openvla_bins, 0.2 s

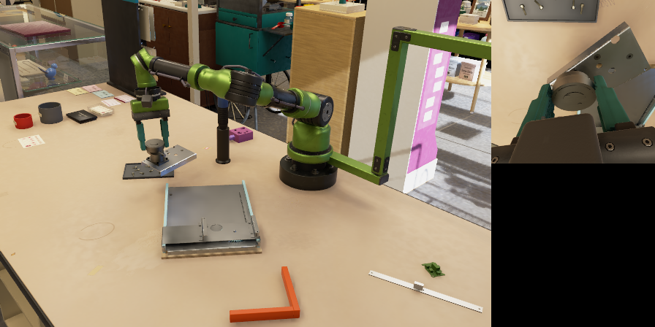R -248 -54 1309, 6 95 30, 94 -15 30, 52. Camera 658, 2 -90 -44

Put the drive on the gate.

145 142 99 126 151 139 113
